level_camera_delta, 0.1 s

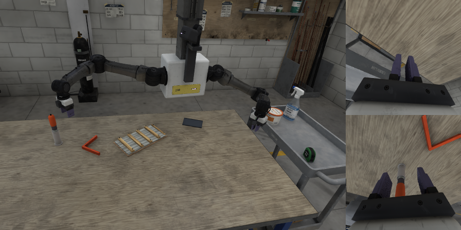R -591 760 1150, 2 100 2, 78 0 -63, 62. L 598 831 1188, 0 100 0, -70 0 72, 14. Base. Camera 969, 4 54 84, 100 -6 0

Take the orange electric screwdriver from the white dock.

R469503499498499503500 L500500500 B500500500
